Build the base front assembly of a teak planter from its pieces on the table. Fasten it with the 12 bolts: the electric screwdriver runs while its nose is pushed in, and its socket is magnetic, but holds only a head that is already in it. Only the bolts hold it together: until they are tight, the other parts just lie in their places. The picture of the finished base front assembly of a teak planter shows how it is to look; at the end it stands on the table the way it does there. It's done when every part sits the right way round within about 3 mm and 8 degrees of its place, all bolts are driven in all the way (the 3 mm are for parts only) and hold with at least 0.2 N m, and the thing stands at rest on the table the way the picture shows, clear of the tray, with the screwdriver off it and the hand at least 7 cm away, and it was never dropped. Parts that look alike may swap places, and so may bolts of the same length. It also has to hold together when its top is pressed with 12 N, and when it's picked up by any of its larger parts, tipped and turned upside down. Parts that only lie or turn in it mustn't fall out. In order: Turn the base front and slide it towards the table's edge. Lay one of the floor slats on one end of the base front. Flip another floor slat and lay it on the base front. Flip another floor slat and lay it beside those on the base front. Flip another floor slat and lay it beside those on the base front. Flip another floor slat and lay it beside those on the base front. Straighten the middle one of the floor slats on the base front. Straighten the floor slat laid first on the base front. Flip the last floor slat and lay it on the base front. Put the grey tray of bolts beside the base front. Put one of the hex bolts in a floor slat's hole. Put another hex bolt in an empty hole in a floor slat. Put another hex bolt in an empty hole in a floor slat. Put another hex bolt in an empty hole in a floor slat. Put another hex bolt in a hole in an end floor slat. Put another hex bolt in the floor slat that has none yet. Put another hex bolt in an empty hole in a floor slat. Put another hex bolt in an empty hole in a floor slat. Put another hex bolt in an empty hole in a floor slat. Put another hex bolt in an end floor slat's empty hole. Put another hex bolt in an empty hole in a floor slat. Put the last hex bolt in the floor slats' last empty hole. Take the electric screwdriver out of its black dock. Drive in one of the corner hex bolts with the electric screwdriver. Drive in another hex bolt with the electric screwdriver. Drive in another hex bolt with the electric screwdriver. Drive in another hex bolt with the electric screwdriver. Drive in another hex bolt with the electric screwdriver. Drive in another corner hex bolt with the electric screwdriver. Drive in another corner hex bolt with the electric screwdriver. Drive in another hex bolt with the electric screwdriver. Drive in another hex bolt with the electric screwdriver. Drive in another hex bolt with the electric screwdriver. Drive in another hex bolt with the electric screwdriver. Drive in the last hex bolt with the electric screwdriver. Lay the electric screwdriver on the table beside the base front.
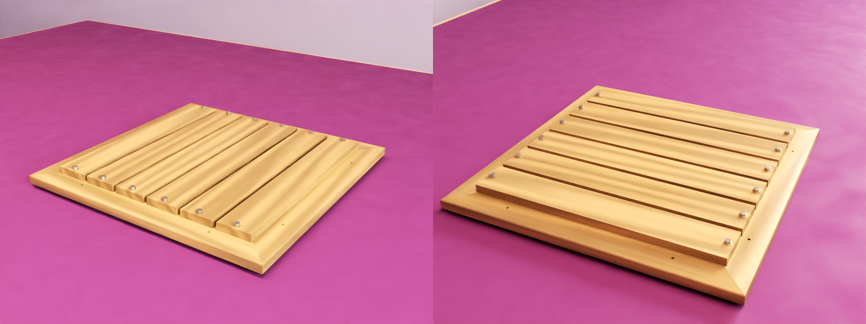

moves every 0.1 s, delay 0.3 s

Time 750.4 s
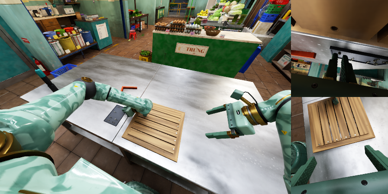C545 R563595303446580525542501591109e600595232 L457639352432563537452500412010e433567322 E523546

hold
L500499500500500500490
hold
hold
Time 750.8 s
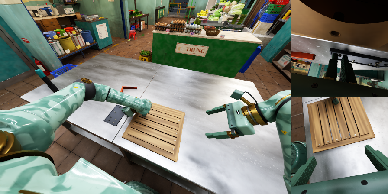C545 R563595303446580525542501591109e600595232 L457639353432563538452501412010e432567322 E523546

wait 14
L499499499
L499496499
L500491500
L504486500500500499500
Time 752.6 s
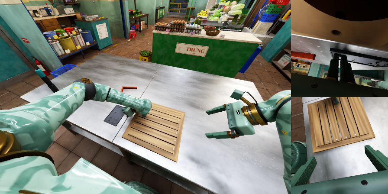C545 R563595303446580525542501591109e600595232 L457639353432563538452501412006e432567322 E523546

L510482498498500497500
L522484496496499491500
L535490494493499486500
L543495492491499482500
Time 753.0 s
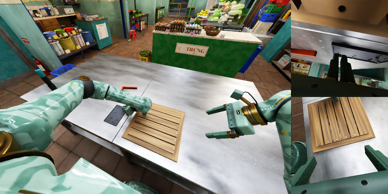C545 R563595303446580525542501591109e600595232 L459634353434565537452501412006e432563323 E523546

L547498491490499480500
L549499491490498479500
L552500492490498478500
L555499493489498477500
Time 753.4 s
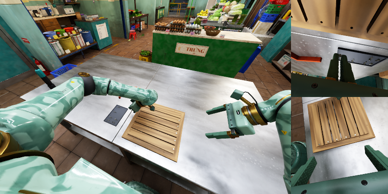C545 R563595303446580525542501591109e600595232 L476631350451583527454502411006e434562324 E523546

L557498493489499477500
L557496493489499478500
L558496492489498478500
L559496492489498477500
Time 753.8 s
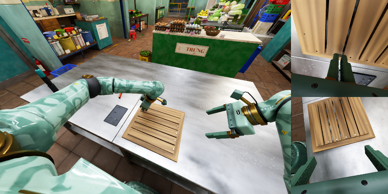C545 R563595303446580525542501591109e600595232 L499630347479597512457502410006e440565323 E523546

L560496492489498477500
L556496491489498478500
L552496490489498479500
L551496490490498480500
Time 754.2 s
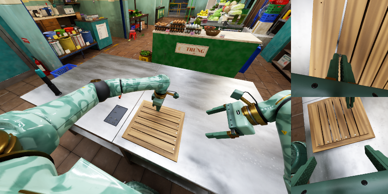C545 R563595303446580525542501591109e600595232 L524628344511599495460500409006e450569321 E523546

L548497490490498481500
L537502492492498485500
L523509495495499490500
L511510498
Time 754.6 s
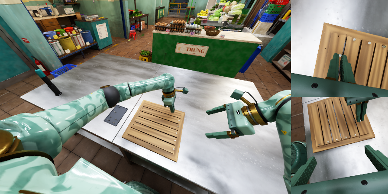C545 R563595303446580525542501591109e600595232 L546626340538590481461497408006e460574317 E523546

L503509500500499498500
L500505500
hold
hold
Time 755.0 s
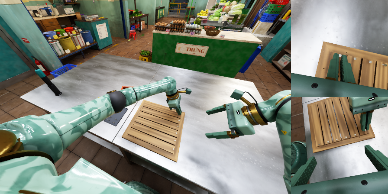C545 R563595303446580525542501591109e600595232 L552630339547585477462496408006e464577314 E523546

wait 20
L500500499
L500501499
L500501499
L500502498
L500502498
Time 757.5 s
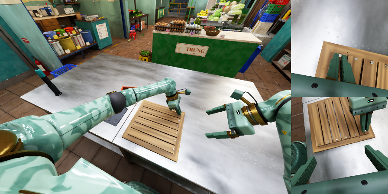C545 R563595303446580525542501591109e600595232 L552631339547585478462496407006e464577314 E523546

hold
L499501500
hold
hold
